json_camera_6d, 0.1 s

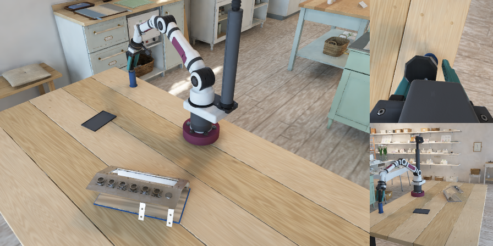R -305 -326 1678, -30 64 70, 55 -49 68, 44. Camera 850, 0 -81 -59
{"arm": {"position": [-0.305, -0.326, 1.678], "rotation": [-0.780, -0.590, 0.208, 0.549, -0.486, 0.679], "gripper": 0.044}}

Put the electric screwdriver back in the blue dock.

{"arm": {"position": [-0.302, -0.326, 1.674], "rotation": [-0.780, -0.591, 0.207, 0.549, -0.486, 0.680], "gripper": 0.044}}
